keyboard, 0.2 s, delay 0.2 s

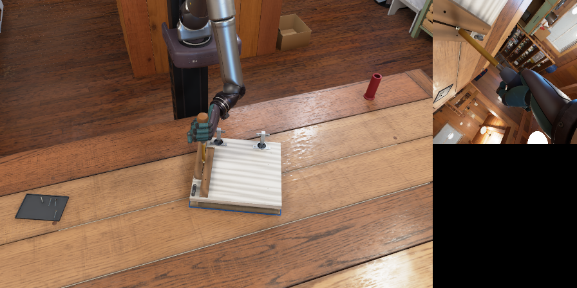R -94 863 830, -95 5 -30, 31 21 -93, 0, tips 35 63 103, 20 37 69, 5 35 70, -9 28 69, -21 27 69. Base. Camera 1087, 1 74 68, 100 -1 0

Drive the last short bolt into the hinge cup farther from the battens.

> f1
